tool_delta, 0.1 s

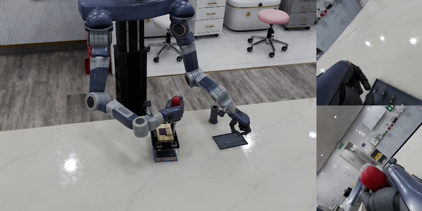R 113 906 1363, 29 -6 95, 95 -8 -30, 0, tips 35 62 104, 20 35 71, 5 36 68, -9 32 63, -22 31 60. L 422 1110 1370, 6 100 -2, -95 7 30, 0, tips 18 -36 106, 18 -58 108, 6 -43 74, -10 -40 66, -21 -39 60. Base. Camera 1149, 1 57 82, 100 -2 0

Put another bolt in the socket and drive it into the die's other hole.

R494501499500502501500t500502499i502510485m500509489r499511491l499511488 L503501510500499487500t500500500i500499501m500500500r500500500l500500500 B500500500
